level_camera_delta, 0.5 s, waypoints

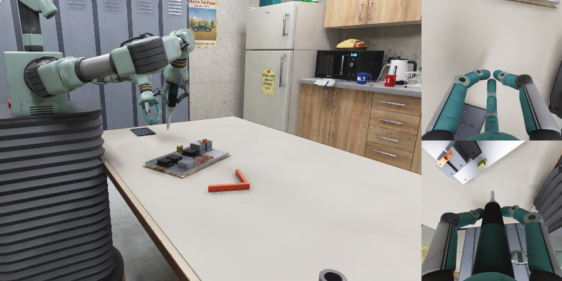R -151 181 1244, -21 90 39, -96 -26 9, 26, tips 0 -22 145, 23 12 146, -10 10 144. L -276 327 1493, 25 86 -44, -16 -41 -90, 8, tips 0 12 147, 10 -6 147, -10 -6 147. Base. Camera 421, 0 27 96, 100 -1 0

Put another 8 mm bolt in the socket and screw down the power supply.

R552503381475500487486t500530482i463478474m528479475 L488505531491418543501t500500500i500500500m500499500 B500501500
